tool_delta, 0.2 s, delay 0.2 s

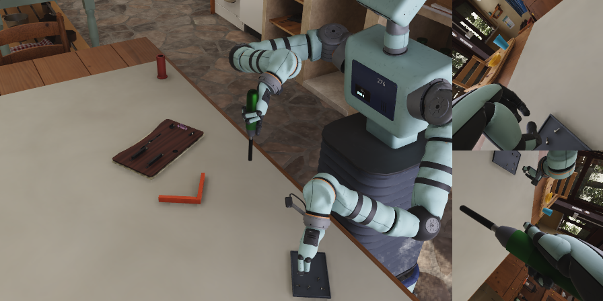R 31 684 1072, -87 49 -6, 16 18 -97, 0, tips 57 79 66, 17 29 71, 4 21 56. L 193 930 765, -2 100 -2, 27 3 96, 4, tips 14 -27 90, 15 -52 91, 5 -36 62. Base. Camera 1003, 0 59 80, 100 0 0

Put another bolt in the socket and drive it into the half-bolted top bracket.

R500497502500501500500t497500502i500498494m500504494 L502501499500500500499t500500500i500501500m500500500
